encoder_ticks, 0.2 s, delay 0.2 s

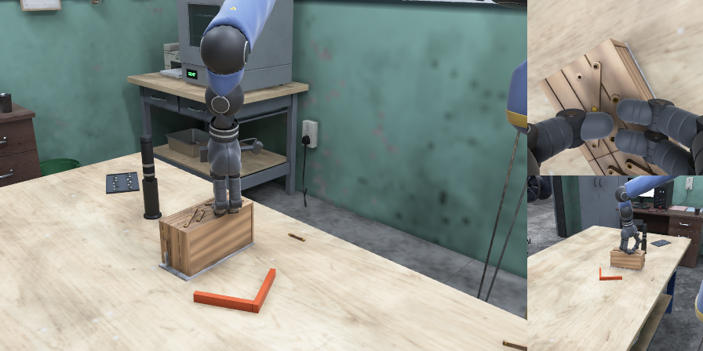R joints 101 49 -124 97 -74 -1 65, 738 -468 116, -7 -20 -98, 31 93 -21, 1, tips 0 -13 159, 15 11 160, -15 11 160. Torso joints 756. Base. Camera 1244 434 593, -53 -77 -37, -83 56 0
3201,2602,632,3151,1202,2037,2791,1,0,-13,159,15,11,160,-15,11,160,756,0,0,2048

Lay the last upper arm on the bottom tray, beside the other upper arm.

3200,2602,632,3151,1202,2037,2790,6,0,-14,159,15,14,160,-15,13,160,756,0,0,2048
